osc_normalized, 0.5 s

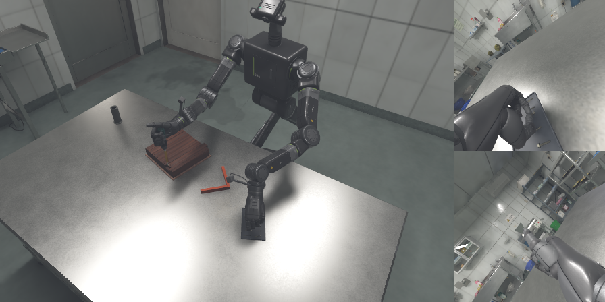R 765 21 257, 64 77 4, 77 -64 4, 0, tips 67 94 79, 22 48 75, 5 42 72, -11 39 70, -29 45 73. L 684 433 12, 4 3 -100, -77 -63 -5, 0, tips 17 -39 106, 19 -52 108, 6 -45 64, -10 -42 57, -22 -42 52. Base. Camera 1249 845 1059, -53 -51 -68, -69 72 1

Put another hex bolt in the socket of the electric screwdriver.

[-0.008, -0.001, -0.026, 0.011, -0.033, 0.000, 1.00, 0.000, 0.000, 0.000, 0.000, 0.000, 0.000, 0.000, 0.000, 0.000, 0.000, 0.000, 0.000, 0.000, 0.000, 0.000, 0.000, 0.000, 0.000, 0.000, 0.000, 0.000, 0.99, 0.000, 0.000, 0.000, 0.000, 0.000, 0.000, 0.000, 0.000, 0.000, 0.000, 0.000, 0.000, 0.000, 0.000, 0.000, 0.000, 0.000, 0.000]
